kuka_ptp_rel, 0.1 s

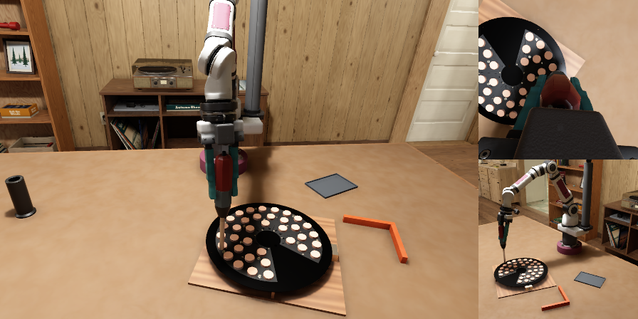R joints 9 23 99 -6 50 -35, 457 -56 194, 26 4 -96, 15 -99 0, 32. Camera 951 -117 520, -88 16 -46, 16 99 4

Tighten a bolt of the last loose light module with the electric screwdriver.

GRIP(19.8)
